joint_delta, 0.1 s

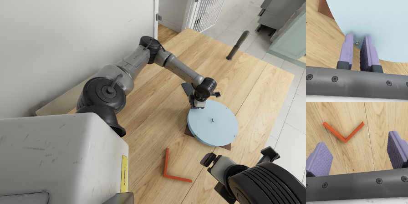R joints 85 14 -77 122 82 -99 67, 363 38 274, 13 11 -98, 64 -77 0, 94. L joints 52 67 -71 112 -109 80 -143, 433 371 65, 0 0 -100, -12 -99 0, 15. Torso joints 543. Base. Camera 165 66 675, 4 49 -87, 100 -8 0

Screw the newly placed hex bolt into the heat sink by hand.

L486498519500499508717500 B500500500
